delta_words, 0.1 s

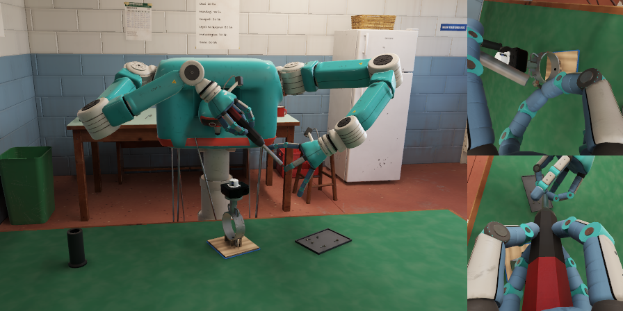R 37 242 1163, 71 71 -3, -24 19 -95, 21, tips 0 -17 123, 18 0 122, 0 17 123, -16 0 123. L 153 363 1158, -80 57 17, 31 16 94, 0, tips 0 5 111, 76 0 122, 0 -6 111, -83 0 119. Base. Camera 587, 0 27 96, 100 -1 0

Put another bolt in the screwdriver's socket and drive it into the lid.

R up 1 tipaway 0 close 15t501522486i470497480m503470480r529497481 L left 2 up 3 open 1t500493494i501500500m500514487r499500498 B500500500
